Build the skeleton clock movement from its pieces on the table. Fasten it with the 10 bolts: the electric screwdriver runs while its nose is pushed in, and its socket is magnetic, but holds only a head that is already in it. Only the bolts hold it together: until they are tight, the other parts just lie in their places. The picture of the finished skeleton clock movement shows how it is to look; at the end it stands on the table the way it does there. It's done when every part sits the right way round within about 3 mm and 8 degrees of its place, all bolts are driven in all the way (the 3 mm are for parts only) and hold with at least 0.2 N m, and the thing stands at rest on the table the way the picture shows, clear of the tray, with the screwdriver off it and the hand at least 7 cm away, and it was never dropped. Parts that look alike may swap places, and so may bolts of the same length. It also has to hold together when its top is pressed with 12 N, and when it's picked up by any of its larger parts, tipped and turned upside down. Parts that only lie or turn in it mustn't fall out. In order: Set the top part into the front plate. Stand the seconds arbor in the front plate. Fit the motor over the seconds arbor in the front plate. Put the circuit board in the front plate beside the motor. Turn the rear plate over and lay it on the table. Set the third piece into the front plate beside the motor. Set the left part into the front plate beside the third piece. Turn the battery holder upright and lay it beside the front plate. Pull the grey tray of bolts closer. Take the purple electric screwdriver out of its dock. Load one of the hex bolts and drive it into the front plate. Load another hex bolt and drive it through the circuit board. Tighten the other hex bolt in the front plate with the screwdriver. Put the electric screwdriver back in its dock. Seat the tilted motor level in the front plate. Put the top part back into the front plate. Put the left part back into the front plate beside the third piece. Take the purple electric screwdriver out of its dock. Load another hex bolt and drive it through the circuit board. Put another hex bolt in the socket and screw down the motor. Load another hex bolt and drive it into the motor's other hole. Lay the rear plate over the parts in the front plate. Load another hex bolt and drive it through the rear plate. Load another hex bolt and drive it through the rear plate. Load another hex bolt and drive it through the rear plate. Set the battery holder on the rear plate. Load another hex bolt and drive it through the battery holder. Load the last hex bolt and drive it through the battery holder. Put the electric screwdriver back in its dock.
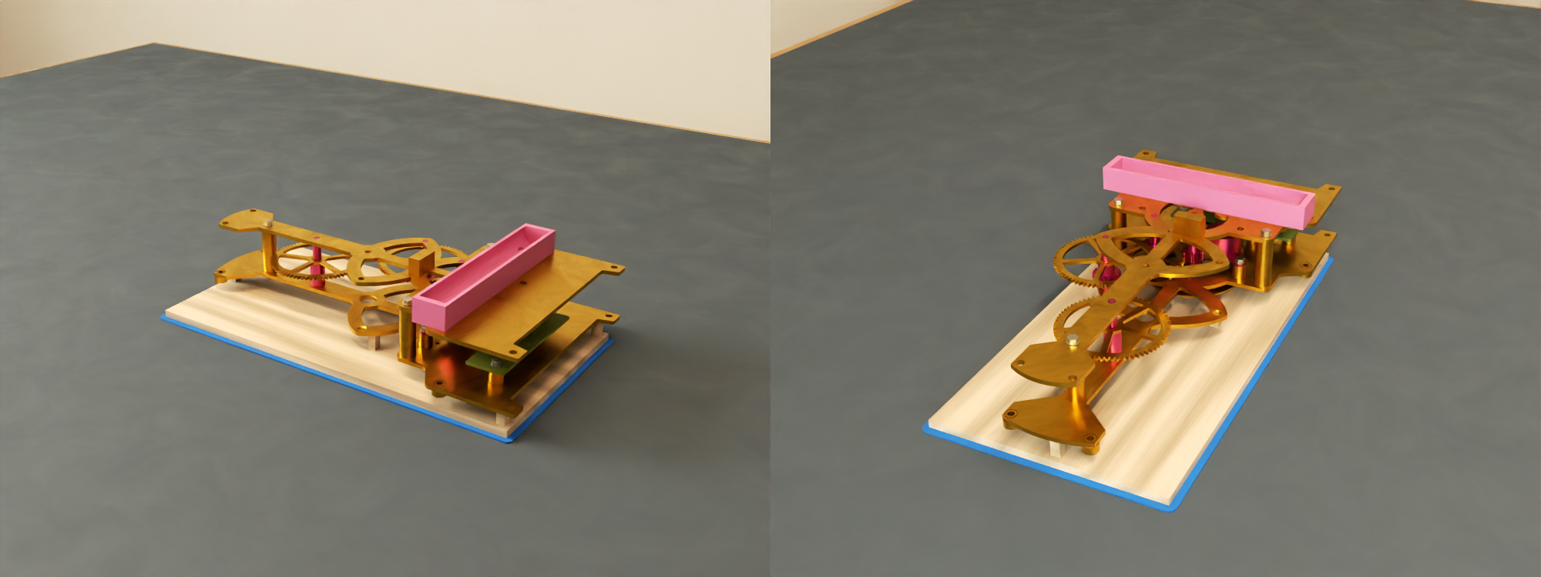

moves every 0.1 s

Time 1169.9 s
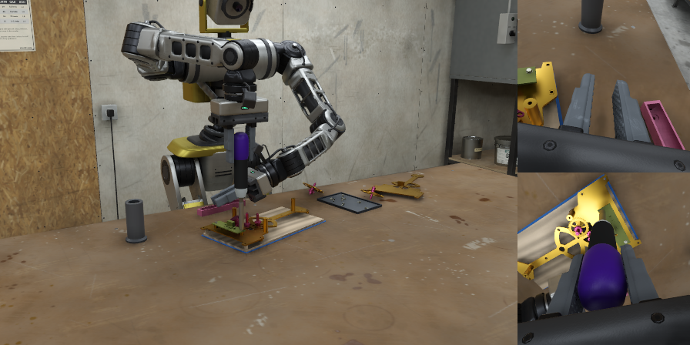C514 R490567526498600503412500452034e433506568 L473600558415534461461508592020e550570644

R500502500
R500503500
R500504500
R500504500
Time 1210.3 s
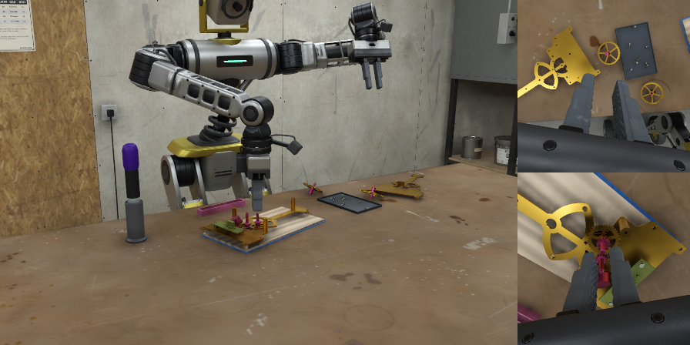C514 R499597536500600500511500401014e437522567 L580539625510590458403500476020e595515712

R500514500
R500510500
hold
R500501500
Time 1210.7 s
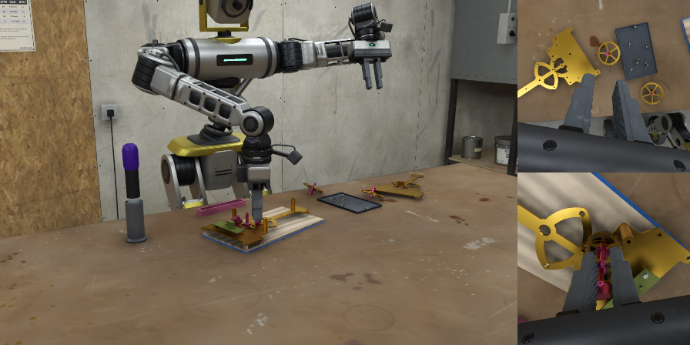C514 R499602536500600500511500401014e438524567 L580539625510590458403500476020e595515712

R500500500500501500486
hold
R500500500500500500500
R500500500
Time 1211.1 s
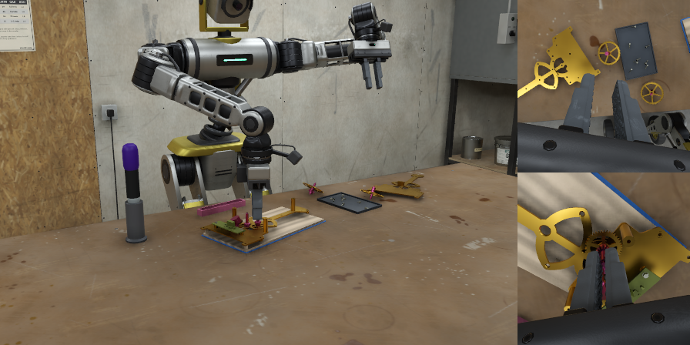C514 R499602536500600500510500400006e438524567 L580539625510590458403500476020e595515712

hold
hold
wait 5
R500500500500501500500
R500500500500502500500
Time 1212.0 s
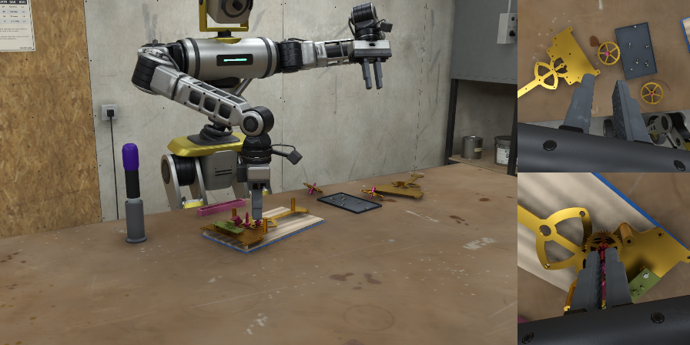C514 R499602536500600500510500400006e438524567 L580539625510590458403500476020e595515712

R500500500500504500500
R500500500500504500500
R500500500500504500500
R500500500500504500500
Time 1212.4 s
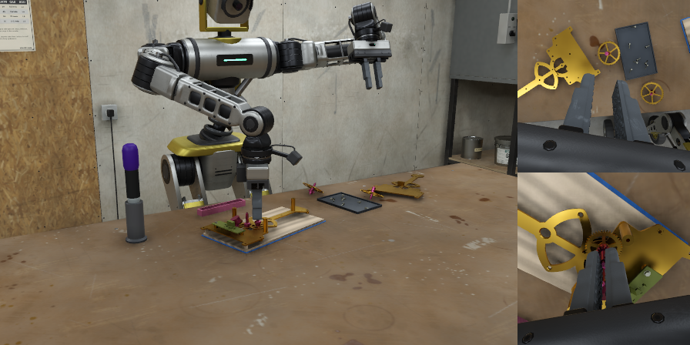C514 R499602536500600501504501400006e438524567 L580539625510590458403500476020e595515712

R500500500500504500500
R501500500499504500500
R501500500499503500500
R501500500500502500500
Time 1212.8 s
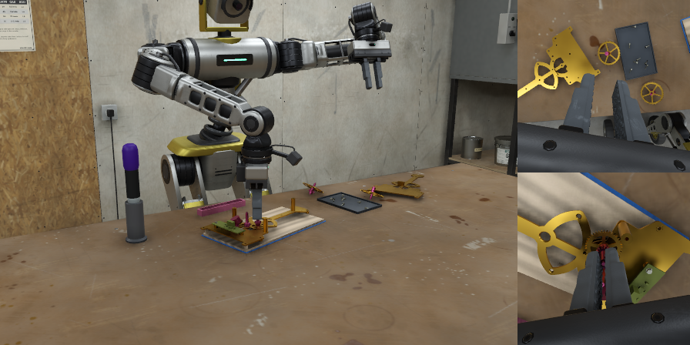C514 R499602536499600500499500400006e438524567 L580539625510590458403500476020e595515712

hold
hold
hold
hold
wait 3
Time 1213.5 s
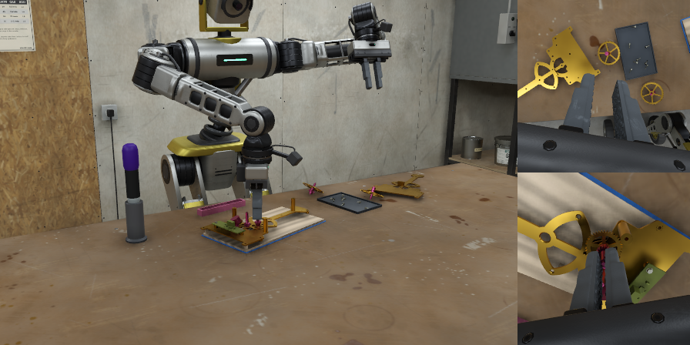C514 R499602536499600500498500400006e438524567 L580539625510590458403500476020e595515712

R500500500
R500500500500500499514
R500500500500500499505
hold
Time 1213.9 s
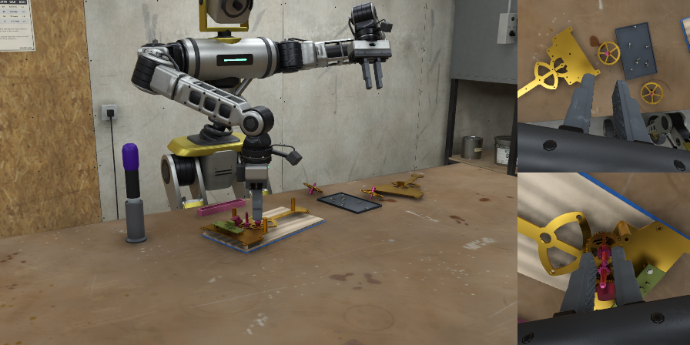C514 R499602536500600500498500400017e438524567 L580539625510590458403500476020e595515712

hold
hold
R500498500
R500495500
R500491500
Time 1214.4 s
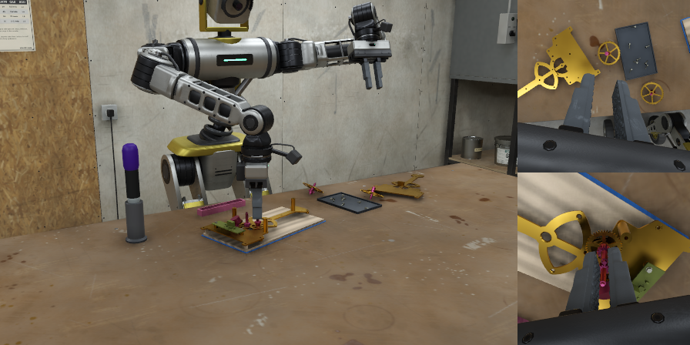C514 R499601536500600500498500400011e438523567 L580539625510590458403500476020e595515712

R500487500
R500481501
R500478501
R500480500
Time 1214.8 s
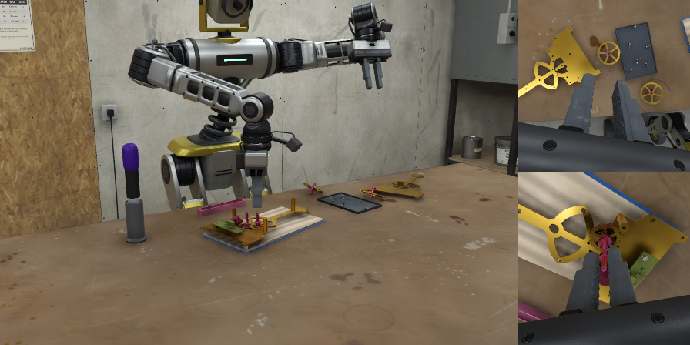C514 R499593536500600500498500400011e436519566 L580539625510590458403500476020e595515712

R500486499500500501540
R500494499500500500540
R500499500500500500524
hold
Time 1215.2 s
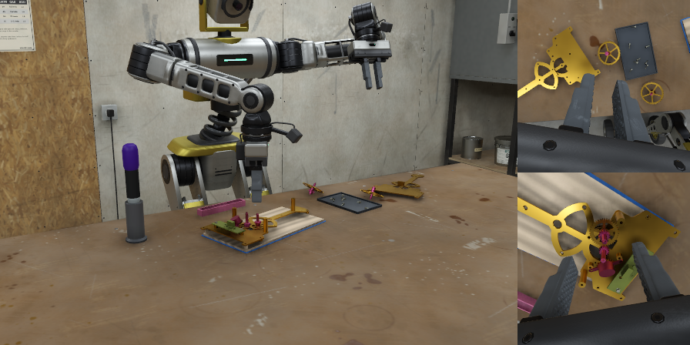C514 R499590536500600500498500400056e436518566 L580539625510590458403500476020e595515712

hold
R500500500
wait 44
R499500500500500499494
R494498501500500493500
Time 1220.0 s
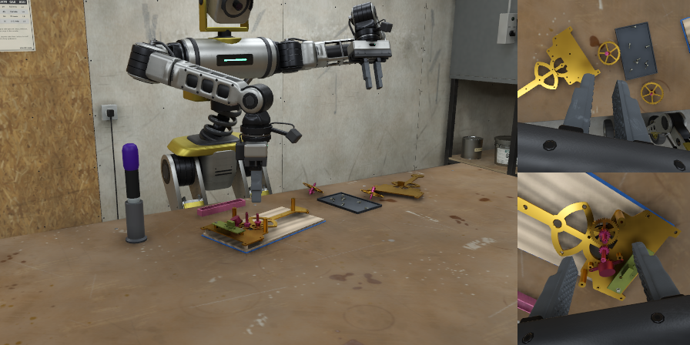C514 R499590536501600500498500400050e435518566 L580539625510590458403500476020e595515712

R488496502500501486500
R485496502500501484500
R487499502499501485500
R492505503500501490500
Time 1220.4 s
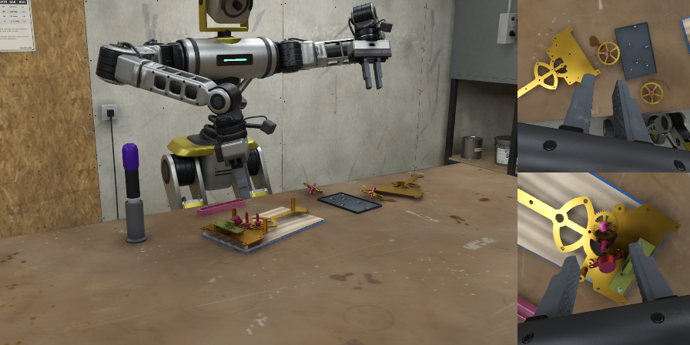C514 R493589537523597499496500400050e418518566 L580539625510590458403500476020e595515712

R495510502500500495500
R498508501
hold
hold
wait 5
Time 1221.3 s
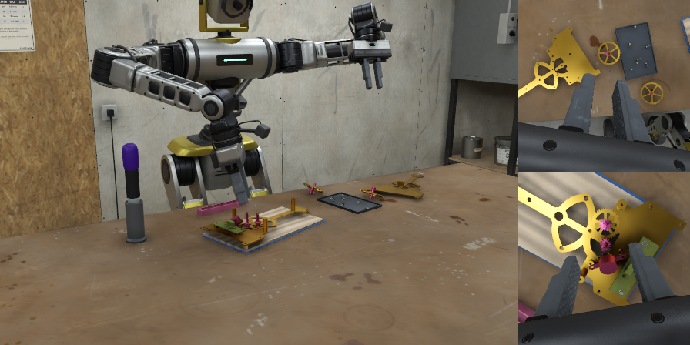C514 R492591538526597499496500400050e414520567 L580539625510590458403500476020e595515712

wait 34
R500504500499500499464
R500511501497501498500
R499517502496502498500
R499519501497501499500
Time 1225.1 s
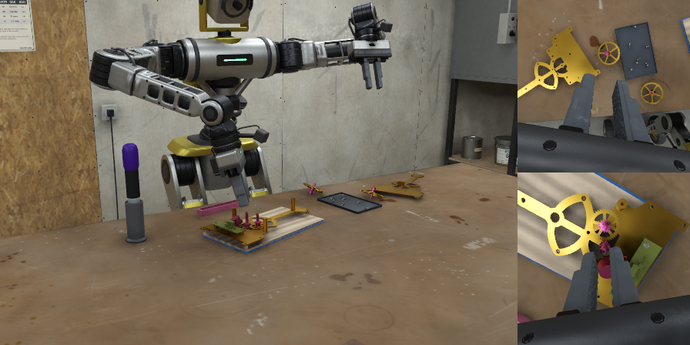C514 R492595538527596495495496400014e413522567 L580539625510590458403500476020e595515712

R500518500
R500514500
R500509500
R500504500
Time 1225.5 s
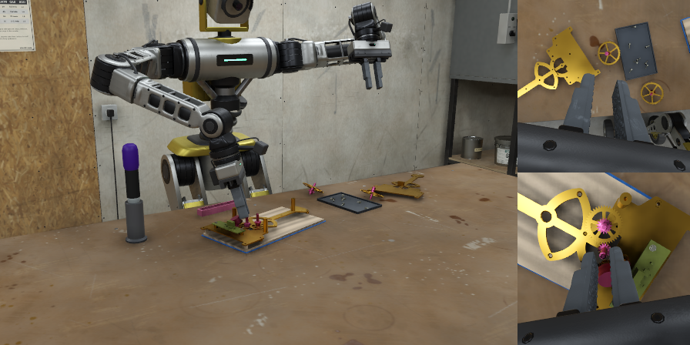C514 R492602538528596494495495400014e414524567 L580539625510590458403500476020e595515712

hold
R500500500500500500486
hold
hold
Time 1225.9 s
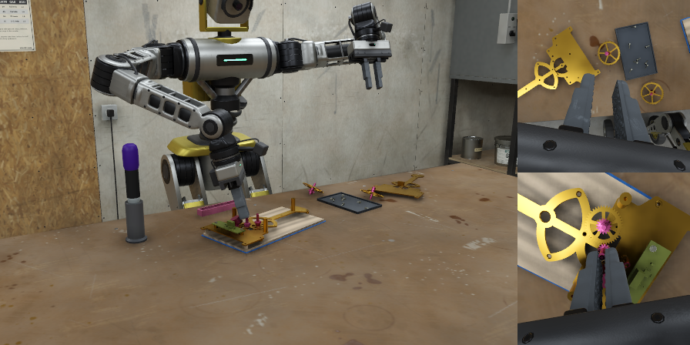C514 R492602538528596494495495400005e414525567 L580539625510590458403500476020e595515712

hold
hold
hold
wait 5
R500500500501498500500
